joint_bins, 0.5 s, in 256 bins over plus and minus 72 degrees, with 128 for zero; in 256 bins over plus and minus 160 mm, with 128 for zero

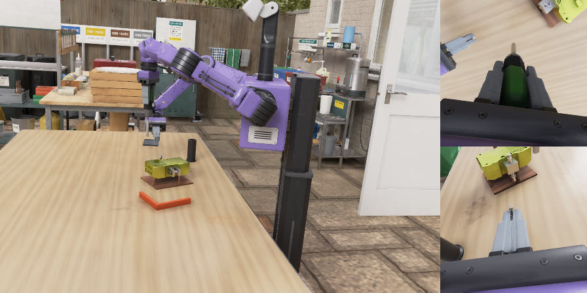R joints 116 29 21 83 50 -83 72, 501 -130 867, -27 86 -43, 96 29 0, 2. L joints 119 9 78 71 -23 -114 82, 517 -11 1051, 0 0 -100, 26 97 0, 32. Torso joints 678. Base. Camera 132 1656 1320, 4 -97 -25, -100 -6 7

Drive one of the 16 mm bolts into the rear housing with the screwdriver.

113 151 153 163 163 189 66 8 128 128 128 128 128 128 128 71 128 128 128 128
